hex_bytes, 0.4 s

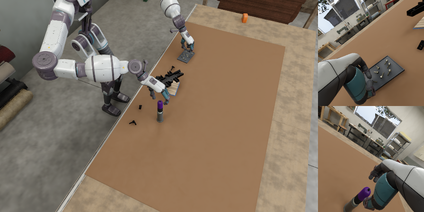R 2 1049 826, 13 98 -12, 84 -18 -52, 64, tips 21 16 153, 34 100 155, 9 100 154. L 233 1250 1510, 0 100 -1, -79 0 61, 0, tips 24 -45 132, 27 -72 135, 9 -54 92. Base. Camera 2033, 0 80 59, 100 0 0

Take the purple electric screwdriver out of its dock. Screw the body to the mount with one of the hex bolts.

804769ACD7967E67FFAAB80F8E37E77F379B7F37F97A27E78477F88CF7FC8087CAFF9800800800800800800800800800800800800
